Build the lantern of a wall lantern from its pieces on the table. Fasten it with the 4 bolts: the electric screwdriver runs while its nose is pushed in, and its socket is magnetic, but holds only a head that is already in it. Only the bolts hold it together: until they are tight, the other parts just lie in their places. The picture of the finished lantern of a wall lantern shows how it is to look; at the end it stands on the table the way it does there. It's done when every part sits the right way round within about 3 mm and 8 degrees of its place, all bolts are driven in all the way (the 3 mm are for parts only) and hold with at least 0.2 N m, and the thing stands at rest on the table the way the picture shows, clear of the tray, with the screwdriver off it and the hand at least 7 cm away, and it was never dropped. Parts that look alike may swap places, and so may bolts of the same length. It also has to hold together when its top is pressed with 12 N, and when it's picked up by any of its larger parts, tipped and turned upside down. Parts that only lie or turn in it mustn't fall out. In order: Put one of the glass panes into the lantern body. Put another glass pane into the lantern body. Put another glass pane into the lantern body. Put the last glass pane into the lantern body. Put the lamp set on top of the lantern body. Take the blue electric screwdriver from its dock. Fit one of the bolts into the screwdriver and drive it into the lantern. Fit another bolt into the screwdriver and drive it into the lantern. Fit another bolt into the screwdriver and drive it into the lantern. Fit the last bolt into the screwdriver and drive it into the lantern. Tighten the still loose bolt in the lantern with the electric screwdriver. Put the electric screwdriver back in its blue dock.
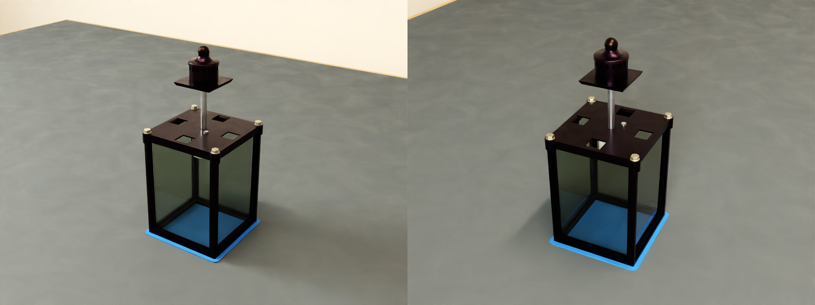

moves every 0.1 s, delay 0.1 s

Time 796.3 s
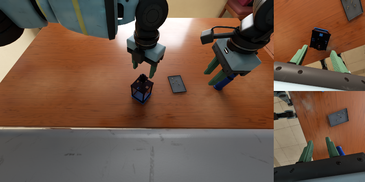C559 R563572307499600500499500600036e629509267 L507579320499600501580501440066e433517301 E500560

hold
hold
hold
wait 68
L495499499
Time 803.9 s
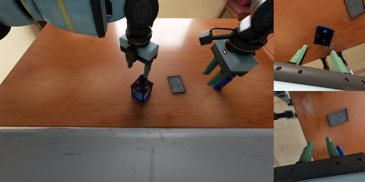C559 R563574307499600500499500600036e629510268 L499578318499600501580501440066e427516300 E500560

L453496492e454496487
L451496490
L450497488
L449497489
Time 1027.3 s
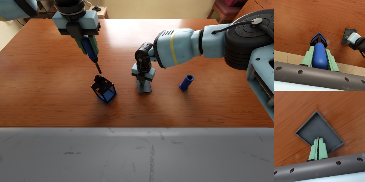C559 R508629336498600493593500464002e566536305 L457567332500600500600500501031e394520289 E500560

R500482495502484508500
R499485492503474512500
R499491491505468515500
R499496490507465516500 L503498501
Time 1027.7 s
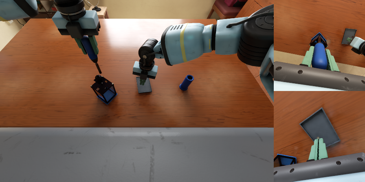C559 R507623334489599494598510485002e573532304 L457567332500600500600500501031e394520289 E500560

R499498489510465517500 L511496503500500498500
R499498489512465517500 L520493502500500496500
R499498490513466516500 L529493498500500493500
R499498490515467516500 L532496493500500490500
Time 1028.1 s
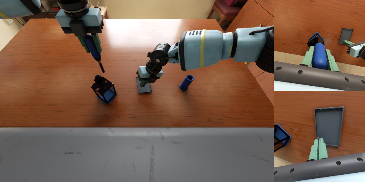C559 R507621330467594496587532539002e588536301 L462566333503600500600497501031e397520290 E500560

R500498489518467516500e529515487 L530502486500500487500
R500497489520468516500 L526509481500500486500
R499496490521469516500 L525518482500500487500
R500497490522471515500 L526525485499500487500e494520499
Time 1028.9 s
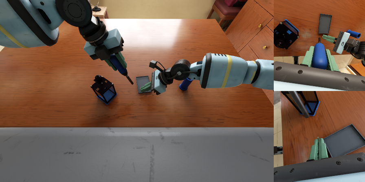C559 R507619321431572499508509599002e610553289 L486578322537593499593463501031e395533291 E500560

L505505497500500497500
R500500499501499501500
R500500500
L500499500
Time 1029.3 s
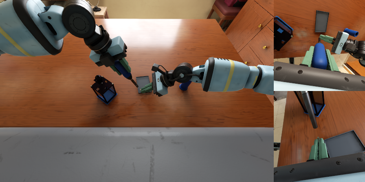C559 R507618320428569500499500600002e612555287 L489581320542591499591458501031e395536291 E500560

hold
hold
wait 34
L501501500
L503504500
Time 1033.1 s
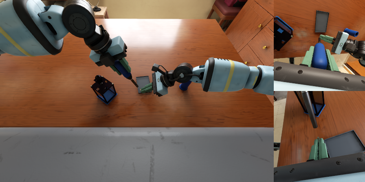C559 R507618320427569500499500600002e612555287 L489581320542591499591458501031e395536291 E500560

L506508499
L507510499
L506510499
L504507499
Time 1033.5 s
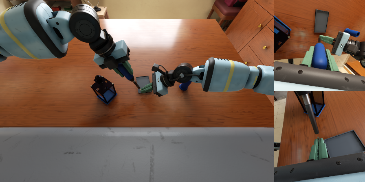C559 R507618320427569500499500600002e612555287 L491585320542591499591458501031e396538292 E500560

R500499500 L503504500
L502502500
L501502500
L501502500
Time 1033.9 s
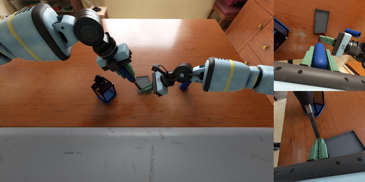C559 R507618320427569500499500600002e612555287 L492587320542591499591458501031e398539292 E500560

hold
L500501500
L500501500
L501501500
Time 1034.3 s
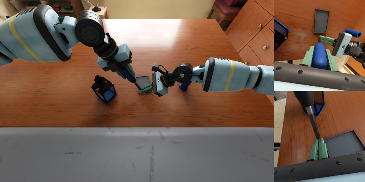C559 R507618320428569500499500600002e612555287 L493588320542591499591458501031e398539293 E500560

L501501500
hold
hold
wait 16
L501501500499497500500
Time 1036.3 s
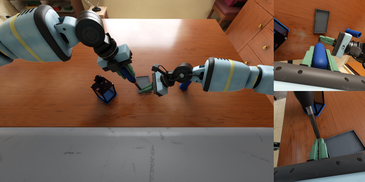C559 R507619320428569500499500600002e612555287 L493588320542591499591458501031e398539293 E500560

L500501500495488499500e499497500
L500501499491480499500
L500501499489476499500
L500501499488475500500
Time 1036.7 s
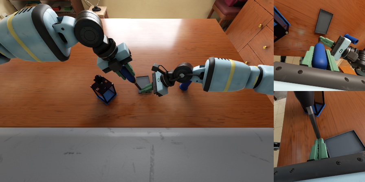C559 R507618320428569500499500600001e612555287 L493587320542591500588459524031e397538292 E500560

L500501499488474500500
L501501499490477499500
L501501500
L501501500499499500500
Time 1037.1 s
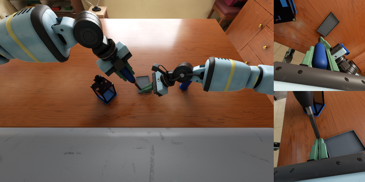C559 R507618320428569500499500600001e612555287 L493587320543590501574465558031e397538292 E500560

hold
hold
hold
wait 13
R500499500500499501509
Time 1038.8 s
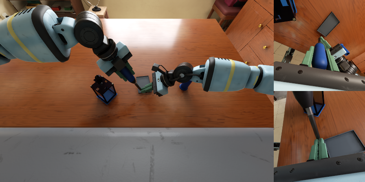C559 R507618320428569500499500600002e612555287 L493587320543591500574465557031e397538292 E500560

hold
R500500500500500500509
R500500499500501500509
R500499499500500500509
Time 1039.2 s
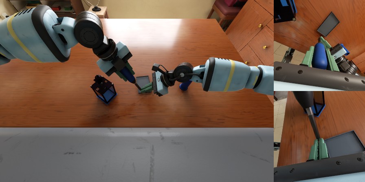C559 R507618320427569499499500600003e612555287 L493588320543591500574465557031e397538292 E500560

R500499500500500500509
R499499500500500500509
R499499500500500500509
hold
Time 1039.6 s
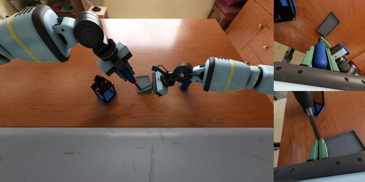C559 R507618320428569500499500600003e612555287 L493588320543591500574465557031e397538292 E500560

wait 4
L500499500
hold
L499498500
L499496500
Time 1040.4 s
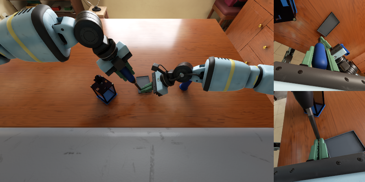C559 R507618320428569500499500600003e612555287 L493587320542591500575465557031e397538292 E500560

L498495500
R501501499 L498495500
L498495500
L499495500e499494499
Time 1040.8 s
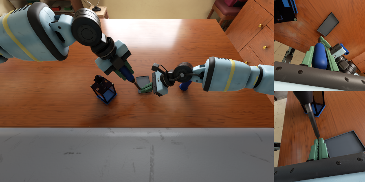C559 R507618320428569500499500600003e612555287 L492586320542591500574465557031e397538292 E500560

L499495500
L499496500
R500502500
hold
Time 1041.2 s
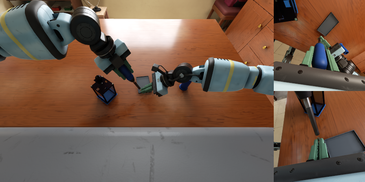C559 R507619320428569499499500600003e612555287 L491585320542591500574465557031e396537292 E500560

hold
hold
R500499500
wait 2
R500500500500500500490
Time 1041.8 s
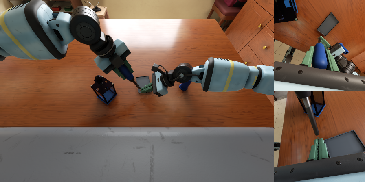C559 R507619320428569500499500600003e612555287 L491585320542591500574465557031e396537292 E500560

hold
hold
hold
hold
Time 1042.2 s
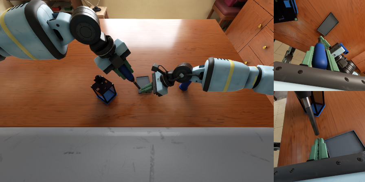C559 R507619320428569500499500600002e612555287 L491585320542591500574465557031e396537292 E500560

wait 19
L499499500501502500500
L498497500502505500500
L498495500505510500500
L497493501508517500500
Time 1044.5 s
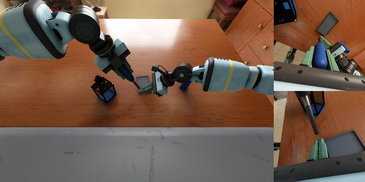C559 R507619320428569499499500600002e612555287 L491584320542591500577464552031e396537292 E500560

L497492501510523500500
L497492501511525500500
L497494501510523500500
L498495501508518500500
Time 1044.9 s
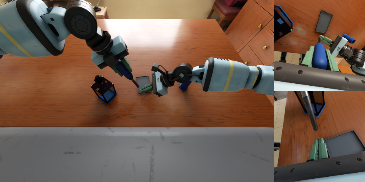C559 R507619320428569500499500600002e612555287 L490581320542591500589459518031e395536291 E500560

L499496501506512500500
L500498500503506500500
L500499500
Le500496500
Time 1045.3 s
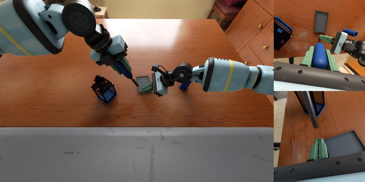C559 R507619320428569500499500600002e611555287 L489580321542591500591458501031e395537291 E500560

hold
hold
hold
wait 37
L502503499
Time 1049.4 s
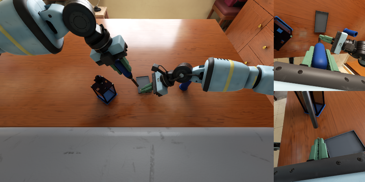C559 R507619320428569500499500600002e611555287 L489580321542591499591458501031e395536291 E500560

L504508498
L505512498
L505512499
L505510499
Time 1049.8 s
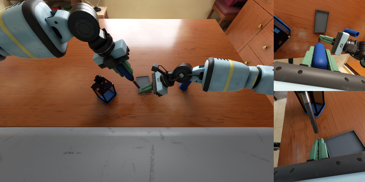C559 R507619320428569500499500600002e611555287 L491584320542591499591458501031e396537292 E500560

L503507500
L502504500
L501502500
L501501500
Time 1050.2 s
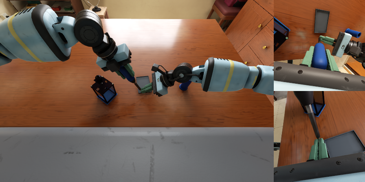C559 R507619320428569499499500600002e611555287 L492587320542591499591458501031e397539292 E500560

L501501500
L501501500
L501501500
L501501500
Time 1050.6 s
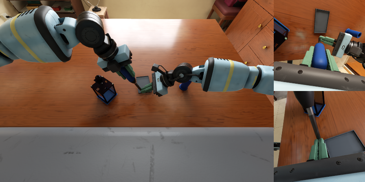C559 R507619320428569499499500600002e611555287 L493588320542591499591458501031e398540293 E500560

R500499500
hold
hold
hold
hold
hold
hold
hold
L501501500
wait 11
L501501499499497500500
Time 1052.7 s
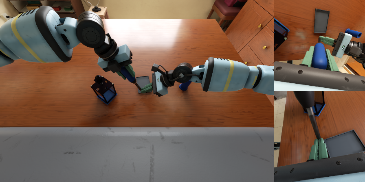C559 R507619320428569499499500600002e611555287 L493588320542591499591458501031e398540293 E500560

L500501499494488500500
R500499500500500501500 L500501499490479499500
L500501499488475499500e498498500
L500501499488474499500
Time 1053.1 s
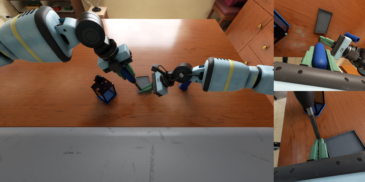C559 R507619320428569499499500600002e611555287 L493588320542591500589459519031e398540293 E500560

L500501499488475500500
L500500500490479500500
L500501500495490500500
R500500500 L500501500500499500500
